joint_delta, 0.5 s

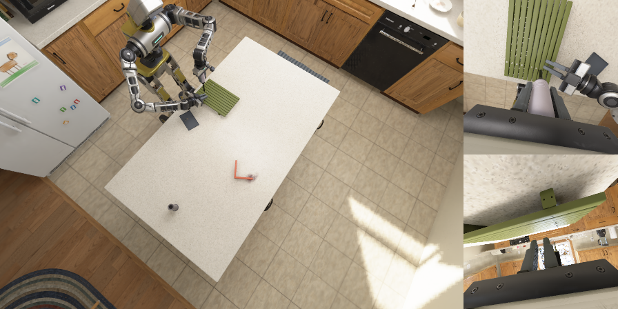R joints 55 45 -82 93 129 -27 106, 470 -37 77, 21 89 -42, -97 23 0, 12. L joints 97 10 -85 81 96 -97 68, 451 -12 238, 0 0 -100, -7 -100 0, 34. Torso joints 380. Base. Camera 1065 -690 1364, -13 27 -95, 85 53 4

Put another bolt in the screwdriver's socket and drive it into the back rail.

R627447350480378535690488 L467496482513471529517490 B500500500
